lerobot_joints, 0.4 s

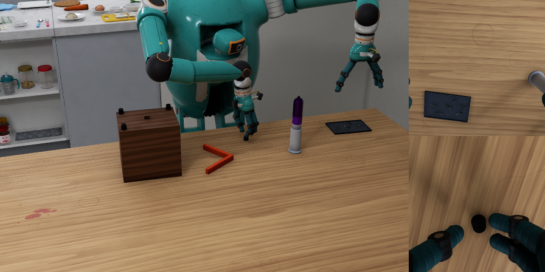R joints 78 25 -86 111 -114 76 -96, 292 40 797, 1 9 -100, 94 33 4, 24, tips 0 -22 145, 12 20 146, -12 20 146. L joints 97 78 -86 90 -76 84 -59, 491 361 1012, 0 1 -100, 0 -100 -1, 126, tips 0 75 145, 12 -74 147, -12 -74 147. Torso joints 483. Base. Camera 1937 -558 1650, -86 23 -45, 26 96 -1
{"right_j1.pos": 77.6, "right_j2.pos": 25.1, "right_j3.pos": -85.9, "right_j4.pos": 111.3, "right_j5.pos": -114.1, "right_j6.pos": 76.3, "right_j7.pos": -95.8, "right_grip.pos": 19, "right_thumb_x.pos": 0.0, "right_thumb_y.pos": -21.7, "right_thumb_z.pos": 145.2, "right_index_x.pos": 11.5, "right_index_y.pos": 19.7, "right_index_z.pos": 146.2, "right_middle_x.pos": -11.5, "right_middle_y.pos": 20.1, "right_middle_z.pos": 146.3, "left_j1.pos": 96.7, "left_j2.pos": 78.5, "left_j3.pos": -86.4, "left_j4.pos": 89.9, "left_j5.pos": -75.9, "left_j6.pos": 83.9, "left_j7.pos": -59.4, "left_grip.pos": 100, "left_thumb_x.pos": 0.0, "left_thumb_y.pos": 75.1, "left_thumb_z.pos": 145.5, "left_index_x.pos": 11.5, "left_index_y.pos": -74.1, "left_index_z.pos": 146.5, "left_middle_x.pos": -11.5, "left_middle_y.pos": -74.1, "left_middle_z.pos": 146.5, "t1.pos": 482.5, "forward.pos": 0.0, "left.pos": 0.0, "turn_left.pos": 0.0}

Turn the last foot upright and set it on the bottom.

{"right_j1.pos": 79.8, "right_j2.pos": 21.9, "right_j3.pos": -86.6, "right_j4.pos": 108.4, "right_j5.pos": -111.1, "right_j6.pos": 80.5, "right_j7.pos": -95.2, "right_grip.pos": 19, "right_thumb_x.pos": 0.0, "right_thumb_y.pos": -21.5, "right_thumb_z.pos": 145.3, "right_index_x.pos": 11.5, "right_index_y.pos": 20.0, "right_index_z.pos": 146.1, "right_middle_x.pos": -11.5, "right_middle_y.pos": 20.2, "right_middle_z.pos": 146.3, "left_j1.pos": 96.6, "left_j2.pos": 78.6, "left_j3.pos": -86.4, "left_j4.pos": 90.0, "left_j5.pos": -75.9, "left_j6.pos": 83.7, "left_j7.pos": -59.2, "left_grip.pos": 100, "left_thumb_x.pos": 0.0, "left_thumb_y.pos": 75.1, "left_thumb_z.pos": 145.4, "left_index_x.pos": 11.5, "left_index_y.pos": -74.1, "left_index_z.pos": 146.5, "left_middle_x.pos": -11.5, "left_middle_y.pos": -74.1, "left_middle_z.pos": 146.5, "t1.pos": 482.5, "forward.pos": 0.0, "left.pos": 0.0, "turn_left.pos": 0.0}
